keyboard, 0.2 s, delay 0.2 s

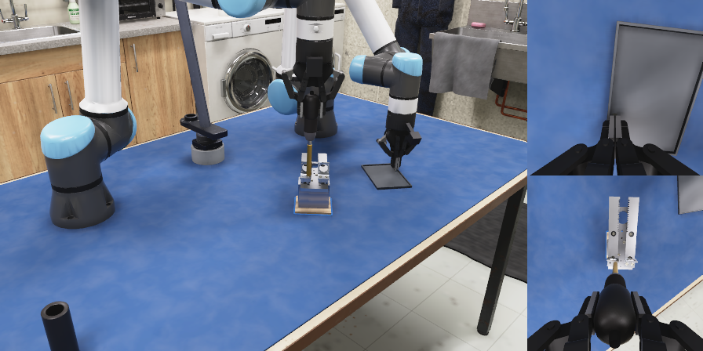R 101 320 1002, -1 100 5, 100 1 -6, 35. L 370 557 1236, 0 100 0, -98 0 -21, 0. Camera 592, -1 44 90, 100 1 0

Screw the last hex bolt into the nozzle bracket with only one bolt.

R> x35 L> a6 s1 z7
